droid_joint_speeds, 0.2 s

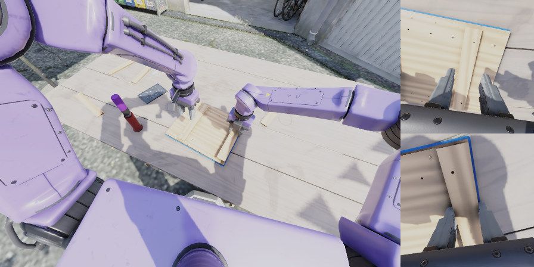R joints 114 25 58 103 86 78 64, 465 -71 796, 0 -1 -100, -30 -95 1, 37. L joints 160 -1 15 113 10 -54 15, 448 148 886, 0 -1 -100, 30 95 -1, 41. Torso joints 626. Base. Camera 116 15 1326, 49 11 -86, 22 -97 0

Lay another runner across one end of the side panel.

[-0.01, -0.01, 0.00, -0.01, 0.00, 0.00, 0.00, 1.00, 0.00, 0.00, 0.00, 0.00, 0.00, 0.00, 0.00, 0.56, 0.000, 0.000, 0.000, 0.00]
